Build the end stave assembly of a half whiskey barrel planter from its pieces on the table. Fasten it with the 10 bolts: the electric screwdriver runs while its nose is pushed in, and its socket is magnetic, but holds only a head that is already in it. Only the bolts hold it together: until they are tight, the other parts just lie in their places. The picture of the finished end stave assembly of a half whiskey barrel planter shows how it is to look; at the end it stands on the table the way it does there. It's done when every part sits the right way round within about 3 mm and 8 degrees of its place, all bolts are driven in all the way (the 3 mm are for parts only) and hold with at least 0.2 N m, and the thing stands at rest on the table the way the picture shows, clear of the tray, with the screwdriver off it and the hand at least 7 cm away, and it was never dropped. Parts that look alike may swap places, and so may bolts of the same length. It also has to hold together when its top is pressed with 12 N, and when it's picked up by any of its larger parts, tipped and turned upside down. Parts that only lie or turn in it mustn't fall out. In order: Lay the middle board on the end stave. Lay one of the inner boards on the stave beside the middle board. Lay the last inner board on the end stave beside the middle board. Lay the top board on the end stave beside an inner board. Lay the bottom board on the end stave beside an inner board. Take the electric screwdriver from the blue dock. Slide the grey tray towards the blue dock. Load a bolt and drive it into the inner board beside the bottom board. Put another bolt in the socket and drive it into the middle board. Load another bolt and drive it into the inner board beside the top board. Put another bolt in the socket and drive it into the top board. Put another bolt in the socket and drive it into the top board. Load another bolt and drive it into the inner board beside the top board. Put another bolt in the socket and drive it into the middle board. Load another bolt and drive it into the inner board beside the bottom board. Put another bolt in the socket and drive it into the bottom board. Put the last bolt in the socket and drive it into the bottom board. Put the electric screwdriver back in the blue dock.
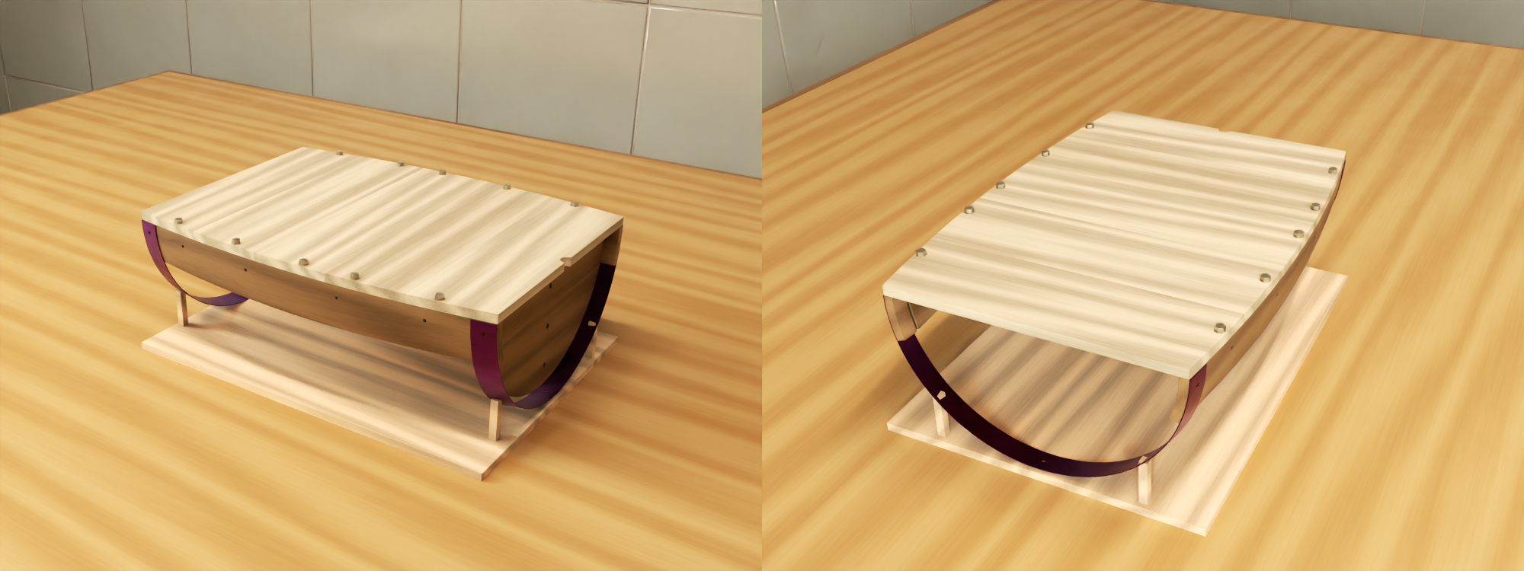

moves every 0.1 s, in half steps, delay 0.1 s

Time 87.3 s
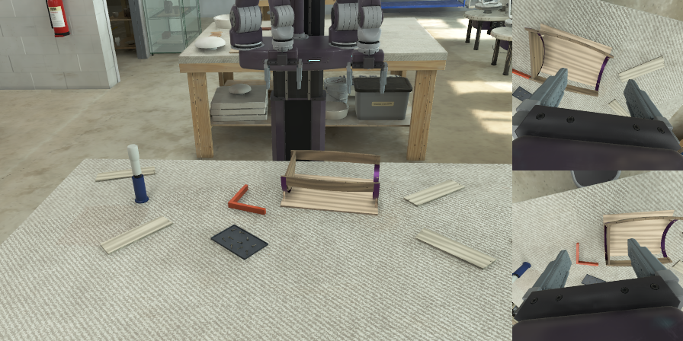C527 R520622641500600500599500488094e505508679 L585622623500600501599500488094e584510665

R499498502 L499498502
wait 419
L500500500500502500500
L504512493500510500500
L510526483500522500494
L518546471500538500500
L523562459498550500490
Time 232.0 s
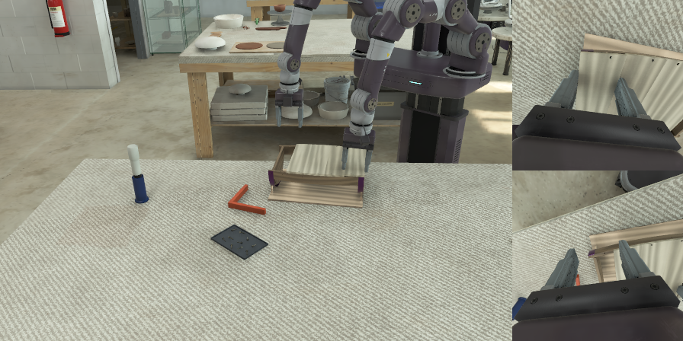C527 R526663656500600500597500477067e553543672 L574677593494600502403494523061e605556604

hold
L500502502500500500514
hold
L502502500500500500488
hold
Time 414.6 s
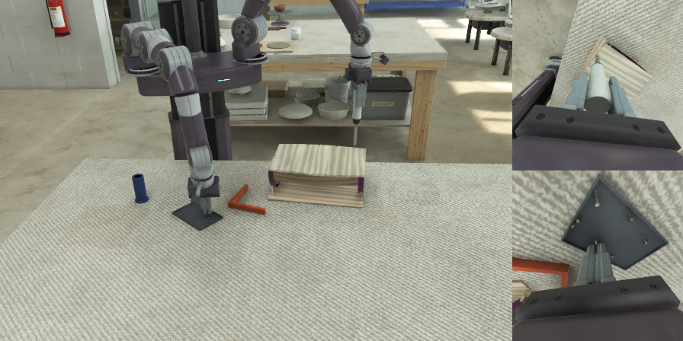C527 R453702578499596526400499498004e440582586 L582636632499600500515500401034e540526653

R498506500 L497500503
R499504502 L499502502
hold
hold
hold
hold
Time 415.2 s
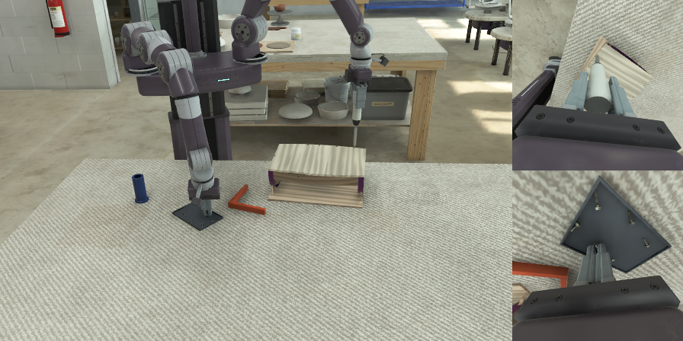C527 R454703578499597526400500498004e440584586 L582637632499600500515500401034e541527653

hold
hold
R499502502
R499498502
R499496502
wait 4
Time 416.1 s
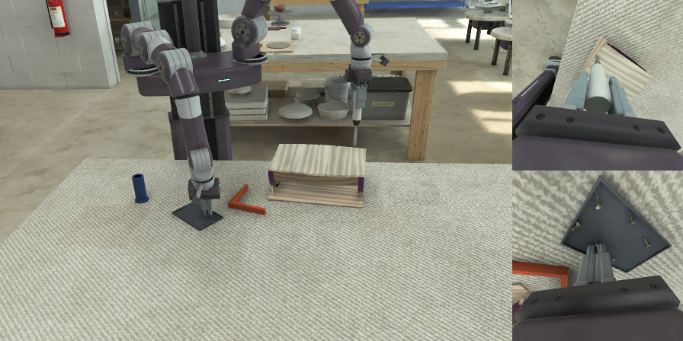C527 R454703578499597526400500498004e440583586 L582637632499600500515500401034e541527653

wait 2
R496498501500500498497
hold
L497500503
L497504503
L499506502
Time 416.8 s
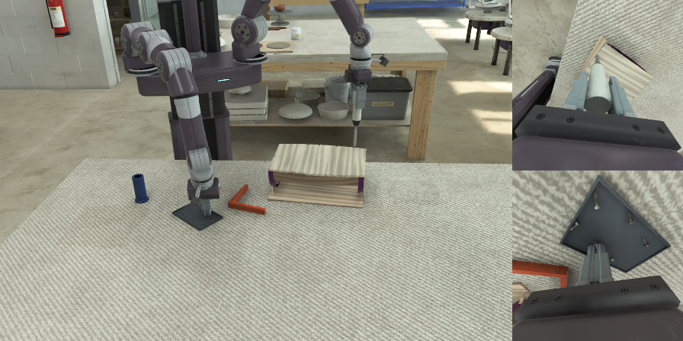C527 R453703578500597526400500498001e440583586 L582638632499600500515500401034e541527653

R499498502500500500507 L498508500
L499508502
L499508502
R500500500
hold
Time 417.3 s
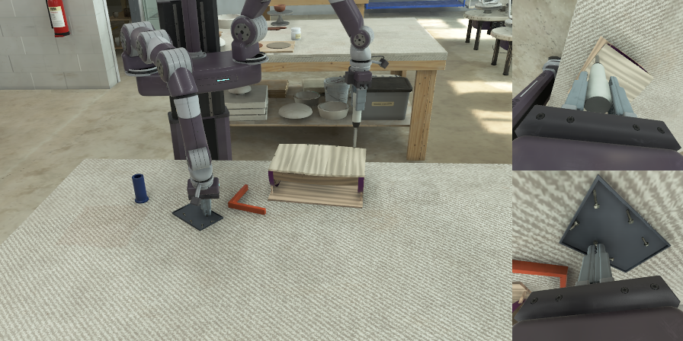C527 R453703578500597526400500498002e440583586 L582639632499600499515500401034e542528653

L496506501
hold
hold
L499506502
hold
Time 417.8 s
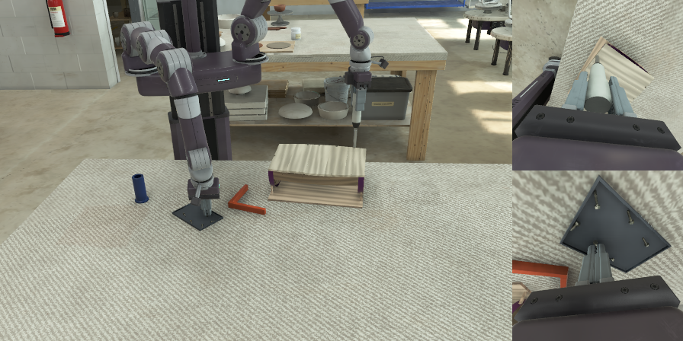C527 R453703578500597526400500498002e440583586 L582639632499600500515500401034e542529652

R499496502
R499494502
R500482502498504507500
R502470501497510513500
R505468505495522520500 L499506502
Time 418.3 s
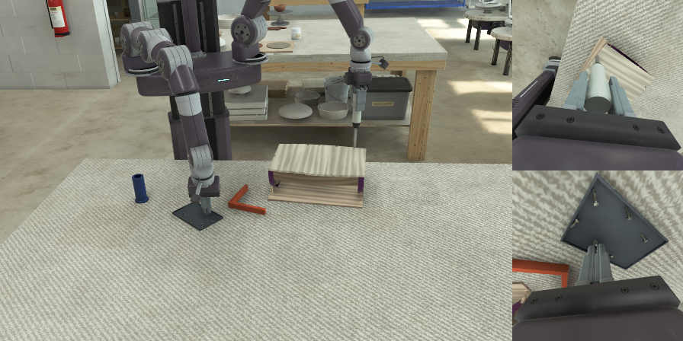C527 R454700578497597525400497500002e441581587 L582639632499600500515500401034e542529652

R511472510490536525500
R515476511483554523500
R518478508476572512500
R520480507472582503500 L497506503
R520478507472590496500
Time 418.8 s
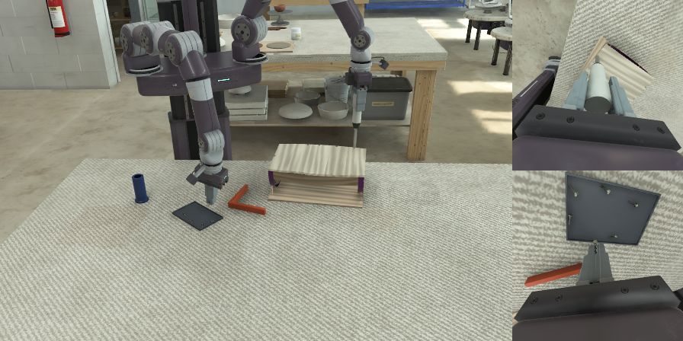C527 R458693580491599513415486550002e448573591 L582640632499600500515500401034e542529652

R520478507475592490500
R520478505478592485500
R513482503484574485500
R504488501491548490500
R503492503496534491500
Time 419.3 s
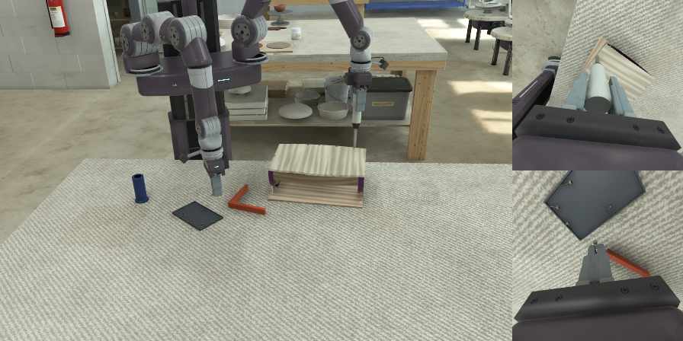C527 R463688581505600494475507597002e450563596 L582640632499600499515500401034e542529652

R505490503495532489500e501492504 L498506500
R505490503495532489500 Le503506497
R507490502495540487500
R505486505495562479500 L497506503
R506478507497582470500
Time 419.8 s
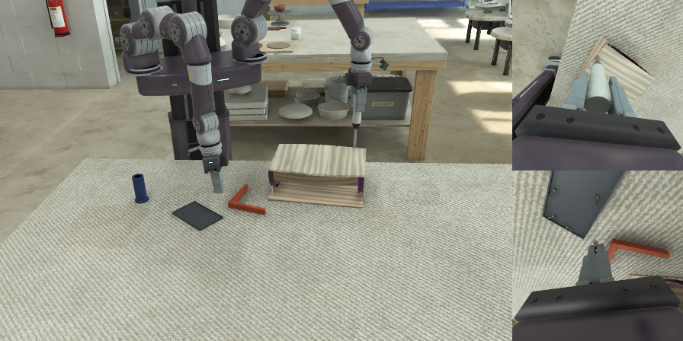C527 R464686582512598486513513598002e450561598 L582640632499600500515500401034e543529652

R504480509499590463500
R504480509501590461500
R503482512506586457500e506500501
R501484514514582455500 Le503504497
R502488516524574453500
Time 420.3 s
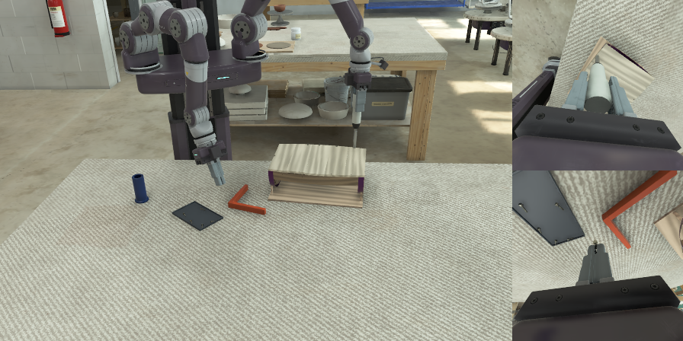C527 R466680584529591471583491554002e451559599 L582640632499600500515500401034e543529652

R500490518531568451500 L497506503
R501490520540562451500
R503494522547560449500
R504498524554560450500
R505500528560558450500
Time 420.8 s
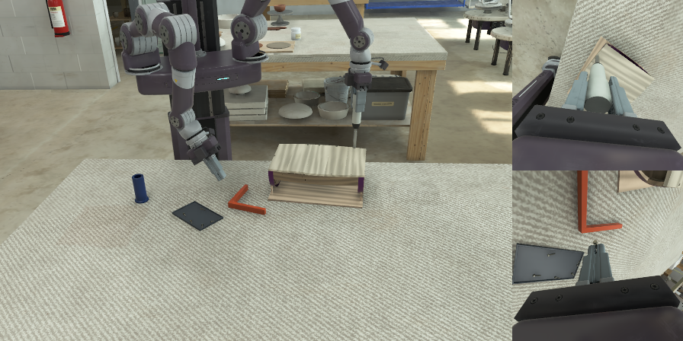C527 R467678590552582477581444484002e444562594 L582640632499600500516500401034e543529652

R507500529564554451500
R508500531569552452500
R510500533573546453500
R512500534577542454500
R513498536580536458500
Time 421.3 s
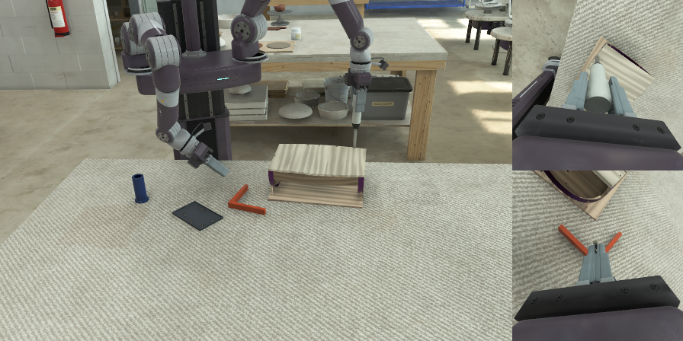C527 R470678598578563493530454417002e433574586 L582640632499600500515500401034e543529652

R512496534577526461500e468568479
R510496524557516472500 Le501506498
R506496515535508481500
R502498508517504492500
hold
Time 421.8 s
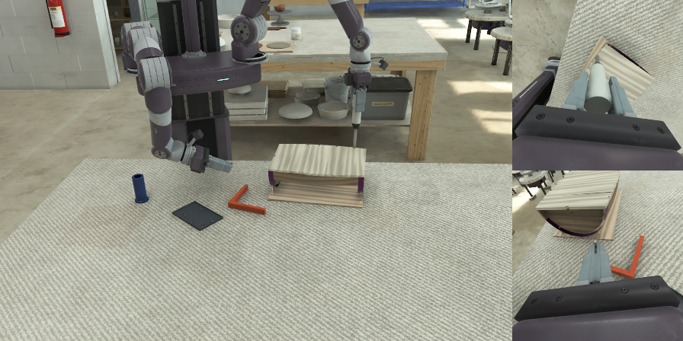C527 R473677604591540506506500400002e426588582 L582640632499600500515500401034e542529652

hold
hold
hold
hold
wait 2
L499504502502494500500
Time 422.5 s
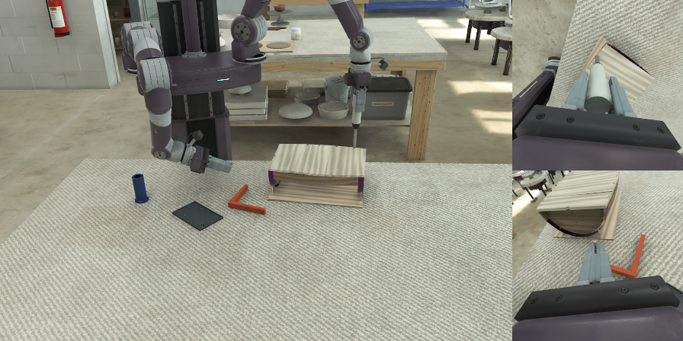C527 R473677604591540506506501400002e426588582 L582640632499600500515500401034e543529652

L499494502502492500500
L499478502
L497462503
L497448503
L497456503
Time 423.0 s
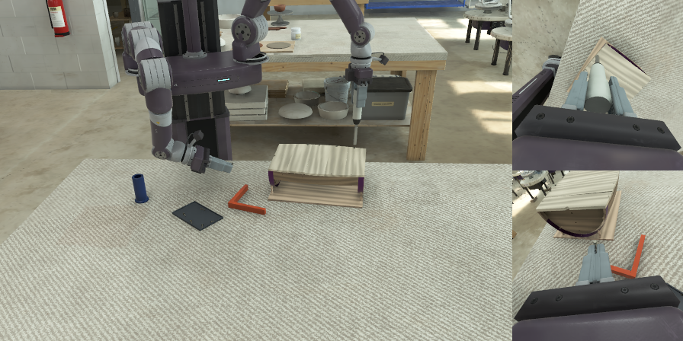C527 R473677604591540506506501400002e426588582 L582635632499600500518500402034e541527653

L497478503
hold
hold
hold
hold
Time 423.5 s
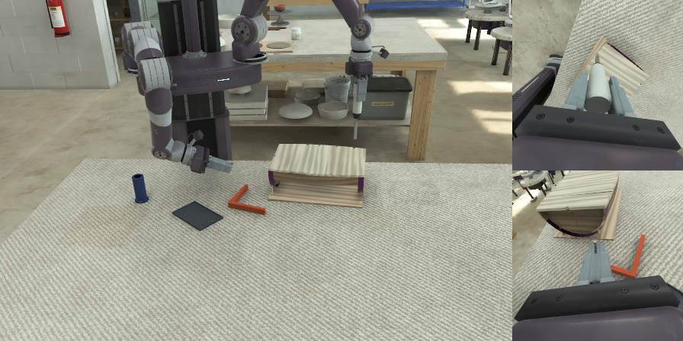C527 R473677604591540506506501400002e426588582 L582631632499600500518501402034e539524654

hold
hold
hold
hold
L494492499
L485484497
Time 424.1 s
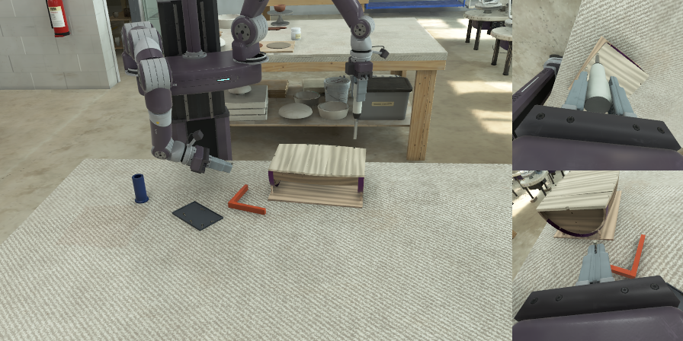C527 R473677604591540506506501400002e426588582 L582631632499600500518501402034e538524654

L463472492
L437464487498498500500
L417462481498496500500
L406468478500496500500
L402474477500496502500
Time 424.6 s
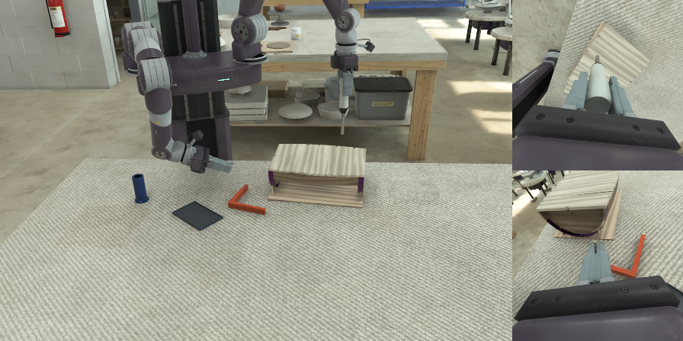C527 R473677604591540506506501400002e426588582 L567624628500600500520500402034e528517655

L402480477
L400484477500498502500
L400486477500496502500
L397488476499496502500
L397492476499496502500
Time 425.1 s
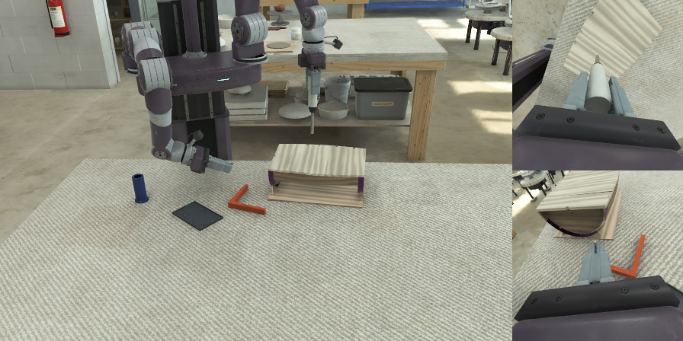C527 R473677604591540506506501400002e426588582 L540620621500600501523500403034e512510656

L398494478
L401496475499498502500e465490492
L401498475499496502500
L399502475
L399506475499496502500
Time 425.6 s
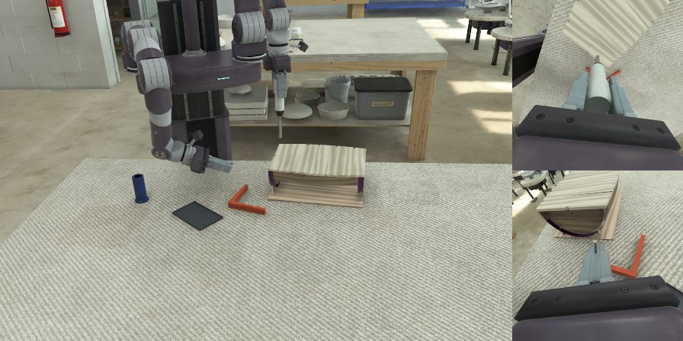C527 R473677604591540506506501400002e426588582 L513619614501600500526500404034e500507656

L400510477
L402512479500496502500
L404514478
L413518480499498504500
L428520485499498504500
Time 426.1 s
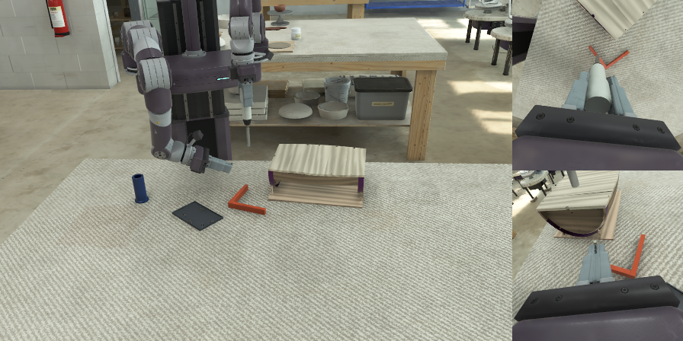C527 R473677604591540506506501400002e426588582 L486623608501600501529500404034e491509649

L443520487499498502500
L459520491
L474518494500498502500
R500498502 L487514497
L494506499
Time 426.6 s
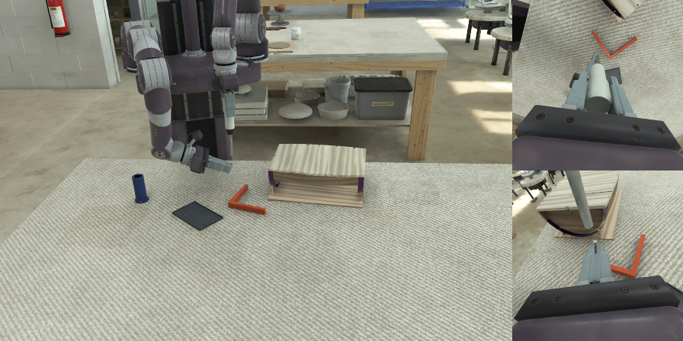C527 R473677604591540506506501400002e426588582 L475629604500600501531501405034e484514642

hold
hold
L500498502
L500498502
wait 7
L500504502500504498500
